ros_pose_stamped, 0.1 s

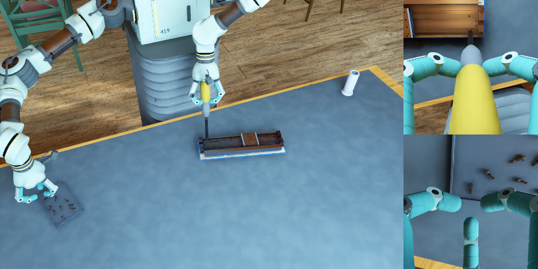R 454 -589 40, 0 0 -100, 100 -4 0, 25, tips 0 -20 133, 18 10 133, -18 11 133. L 375 10 173, 27 -8 -96, 24 -96 15, 24, tips 0 23 132, 17 -9 132, -16 -9 132. Base. Camera 1218 -331 986, -63 24 -73, 36 93 0
right_pose: {position: {x: 0.4544, y: -0.5892, z: 0.0399}, orientation: {x: 0.721, y: 0.693, z: 0.001, w: 0.001}}
right_gripper: {position: 0.0250}
right_thumb: {thumb_x: 0.0000, thumb_y: -0.0205, thumb_z: 0.1325}
right_index: {index_x: 0.0176, index_y: 0.0103, index_z: 0.1329}
right_middle: {middle_x: -0.0176, middle_y: 0.0105, middle_z: 0.1332}
left_pose: {position: {x: 0.3752, y: 0.0099, z: 0.1727}, orientation: {x: 0.981, y: 0.129, z: 0.131, w: 0.060}}
left_gripper: {position: 0.0241}
left_thumb: {thumb_x: 0.0000, thumb_y: 0.0227, thumb_z: 0.1320}
left_index: {index_x: 0.0169, index_y: -0.0090, index_z: 0.1322}
left_middle: {middle_x: -0.0161, middle_y: -0.0088, middle_z: 0.1320}
base: {forward: 0.0000, left: 0.0000, turn_left: 0.000}

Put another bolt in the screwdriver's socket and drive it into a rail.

right_pose: {position: {x: 0.4543, y: -0.5891, z: 0.0401}, orientation: {x: 0.721, y: 0.693, z: 0.001, w: 0.001}}
right_gripper: {position: 0.0248}
right_thumb: {thumb_x: 0.0000, thumb_y: -0.0204, thumb_z: 0.1326}
right_index: {index_x: 0.0178, index_y: 0.0103, index_z: 0.1328}
right_middle: {middle_x: -0.0177, middle_y: 0.0106, middle_z: 0.1331}
left_pose: {position: {x: 0.3743, y: 0.0134, z: 0.1726}, orientation: {x: 0.981, y: 0.129, z: 0.130, w: 0.062}}
left_gripper: {position: 0.0094}
left_thumb: {thumb_x: 0.0010, thumb_y: 0.0068, thumb_z: 0.1210}
left_index: {index_x: -0.0031, index_y: 0.0050, index_z: 0.1151}
left_middle: {middle_x: -0.0011, middle_y: -0.0007, middle_z: 0.1201}
base: {forward: 0.0000, left: -0.0001, turn_left: 0.000}
